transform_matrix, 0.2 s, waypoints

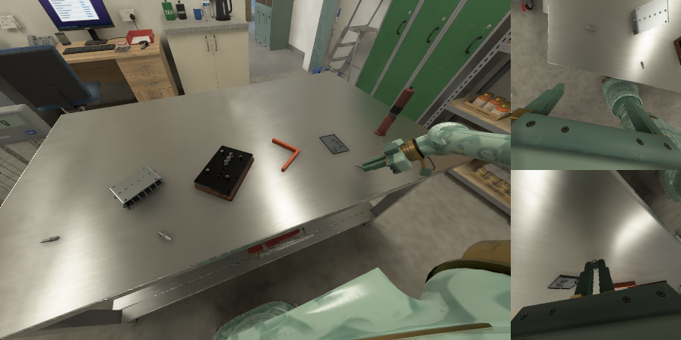R 432 -559 30, 40 42 -82, -72 69 0, 11. L 376 408 353, 0 0 -100, 0 -100 0, 110. Base. Head -20 50. Camera 182 -27 506, 61 -22 -76, -34 -94 0
right matrix: -0.567 -0.720 0.401 0.432 -0.586 0.694 0.417 -0.559 -0.579 0.001 -0.816 0.030; gripper: 0.011
left matrix: 1.000 0.001 0.001 0.376 0.001 -1.000 0.000 0.408 0.001 0.000 -1.000 0.353; gripper: 0.110
base: 0.000 0.000 0.000
head: -0.350 0.871

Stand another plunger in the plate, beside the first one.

right matrix: -0.538 -0.777 0.327 0.441 -0.646 0.629 0.432 -0.529 -0.541 0.022 -0.841 0.042; gripper: 0.000
left matrix: 1.000 0.001 0.001 0.376 0.001 -1.000 -0.001 0.408 0.001 0.001 -1.000 0.352
